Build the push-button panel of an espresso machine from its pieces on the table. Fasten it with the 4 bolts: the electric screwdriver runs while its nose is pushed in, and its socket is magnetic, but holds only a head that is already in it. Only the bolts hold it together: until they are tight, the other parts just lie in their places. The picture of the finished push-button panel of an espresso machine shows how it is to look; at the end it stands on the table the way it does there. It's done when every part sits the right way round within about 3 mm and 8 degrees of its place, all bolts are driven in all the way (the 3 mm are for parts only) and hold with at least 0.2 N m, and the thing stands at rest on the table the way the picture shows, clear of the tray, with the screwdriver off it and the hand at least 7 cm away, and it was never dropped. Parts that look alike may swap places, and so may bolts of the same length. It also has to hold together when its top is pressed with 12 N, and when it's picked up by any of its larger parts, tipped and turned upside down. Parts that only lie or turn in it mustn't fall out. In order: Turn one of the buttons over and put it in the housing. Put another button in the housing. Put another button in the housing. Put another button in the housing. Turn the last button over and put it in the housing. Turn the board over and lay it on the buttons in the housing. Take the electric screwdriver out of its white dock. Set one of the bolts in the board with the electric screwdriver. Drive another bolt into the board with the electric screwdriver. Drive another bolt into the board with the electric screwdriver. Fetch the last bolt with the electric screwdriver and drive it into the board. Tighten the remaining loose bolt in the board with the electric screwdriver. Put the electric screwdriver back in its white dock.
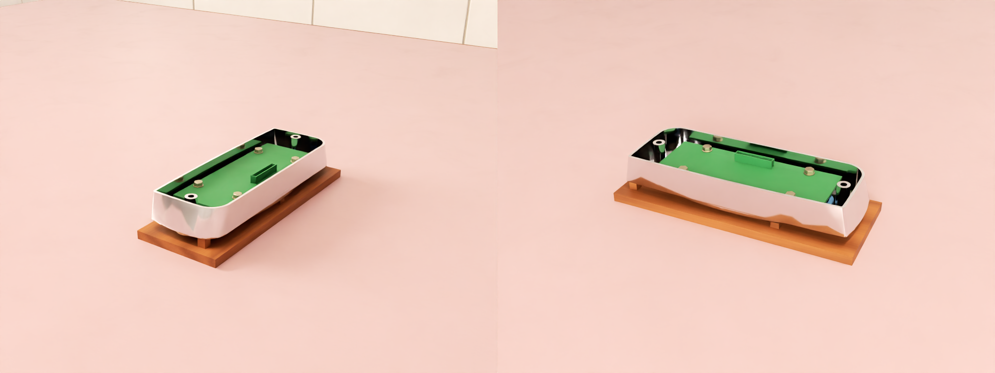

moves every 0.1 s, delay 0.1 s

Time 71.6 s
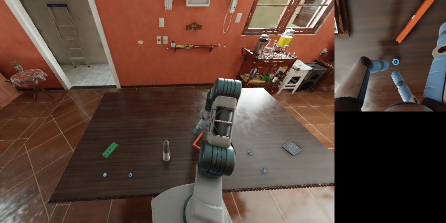C545 R573688407500600501432500573017t500482657i624500638m500518657r376500638e560575355 E489544

R489517501
R490519502
R495516501
R499510501
R499505500
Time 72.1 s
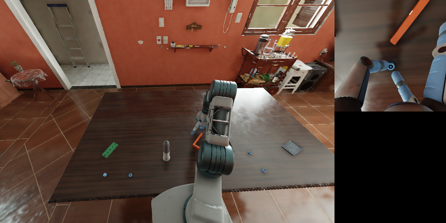C545 R569696408500600501432500573017t500482657i624500638m500518657r376500638e558579359 E489544

R499502500
R499502499
hold
R500500500
Rt500502500m500498500
Rt500504500m500495500
Rt500505500
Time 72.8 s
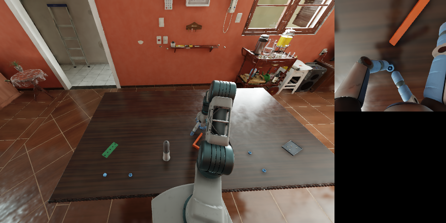C545 R569697408500600501432500573017t500482657i624500638m500518657r376500638e558579359 E489544

Rt500505500m500495500
Rt500505500m500495500
Rt500499500m500497500
Rt500504498i499500501m500494497
Rt500508496i495500504m500488494r503500503
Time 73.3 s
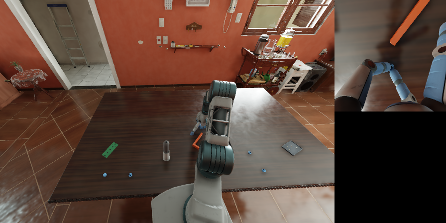C545 R569697408500600501432500573004t500488657i624500638m500511658r376500638e558579359 E489544

Rt500511495i493500506m500485491r507500506
Ri493500505r507500506
Ri493500505r507500506
Ri493500505r507500505
Ri493500505r507500505
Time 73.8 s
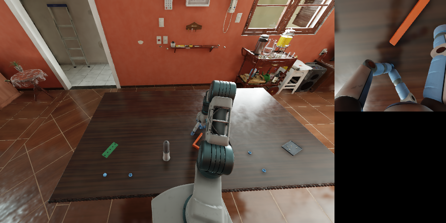C545 R569697408500600501432500573000t500491656i616500644m500508656r383500644e558579359 E489544

Ri493500505r507500505
Ri493500504r507500505
Ri493500504r507500504
Ri493500504r503500502
hold
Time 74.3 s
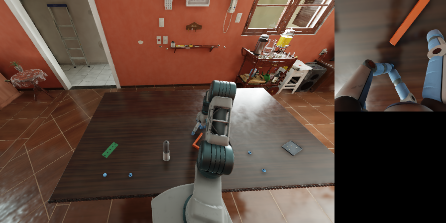C545 R569697408500600501432500573000t500491656i605500651m500508656r394500652e558579359 E489544

Ri495500503r502500501
Ri495500503r501500500
hold
Rr501500501
Rr504500502
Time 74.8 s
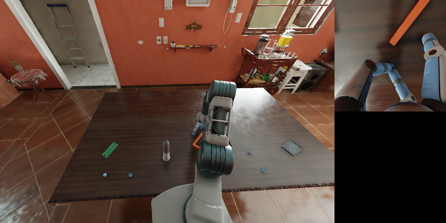C545 R569697408500600501432500573000t500491656i598500655m500508656r396500653e558579359 E489544

Rr503500502
Rr499500499
Rr500500499
hold
Rr503500501
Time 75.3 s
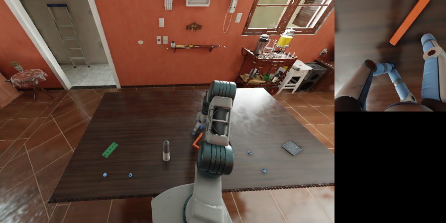C545 R569697408500600501432500573000t500491656i597500656m500508656r398500654e558579359 E489544

Rr505500502
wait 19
Rm500488493
R501492499t500507497m500489494
R504480497500499500500t500506497m500490495
R513471490500496500500t500505497m500491495
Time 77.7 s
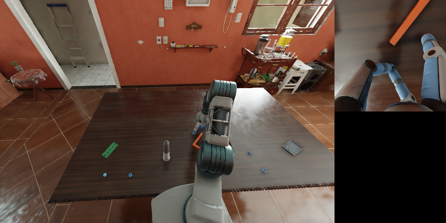C545 R569695407500600501432500573000t500491657i597500656m500508656r403500655e558579358 E489544

R525470480500494500500
R535477474500492500500m500492495
R540486469500490500500
R542495468499489500500t500505498
R543500467499489500500m500493496
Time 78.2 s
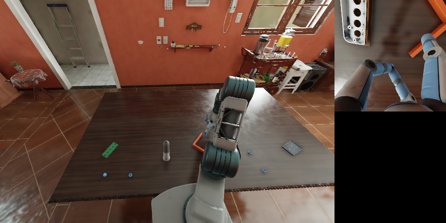C545 R585683396500600502422499563000t500491656i597500656m500508656r403500655e565569347 E489544

R541505469499490500500t500504498
R538509472500491500500
R531510477500492500500
R523509483500494500500
R513505490
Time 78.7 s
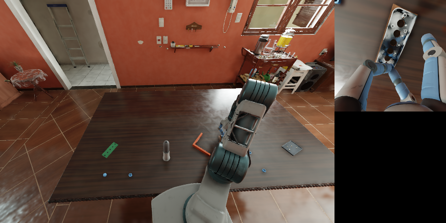C545 R604687381500600501412499548000t500491656i597500656m500508656r403500655e579568339 E489544

hold
hold
hold
R500500500
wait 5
R500500500500499500500
